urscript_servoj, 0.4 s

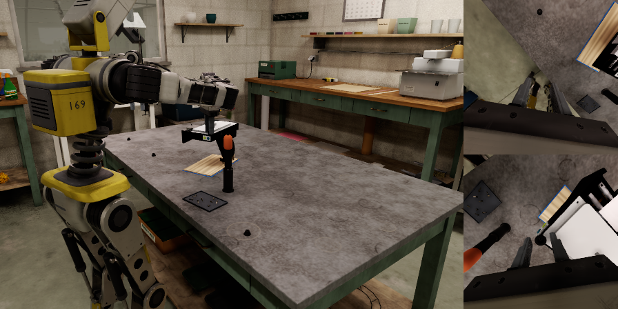R joints 77 12 -77 68 74 -95 84, 524 -44 971, 0 0 -100, 50 87 0, 36. L joints 88 61 -79 114 92 -98 73, 400 260 1053, 0 0 -100, 34 -94 0, 38. Torso joints 470. Base. Camera -549 -944 1336, 76 56 -32, 59 -81 0
servoj([1.3448, 0.2039, -1.3374, 1.1781, 1.2885, -1.6563, 1.4590]) # right
rq_move(171) # right
servoj([1.5278, 1.0718, -1.3874, 1.9866, 1.6090, -1.7100, 1.2657]) # left
rq_move(166) # left
set_torso([0.470])
set_base([0.000, 0.000, 0.0000])

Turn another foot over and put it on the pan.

servoj([1.3463, 0.2053, -1.3358, 1.1781, 1.2888, -1.6581, 1.4574]) # right
rq_move(182) # right
set_base([0.000, 0.000, -0.0001])
